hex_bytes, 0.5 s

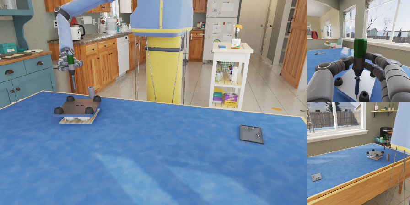R -465 270 1211, 47 -1 -88, -88 0 -47, 25, tips 0 -23 175, 15 25 177, -15 24 177. Base. Camera 522, 0 38 93, 100 0 0

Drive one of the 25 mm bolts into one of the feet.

7F6840821800800800EDD800800800800800800800800800800800800
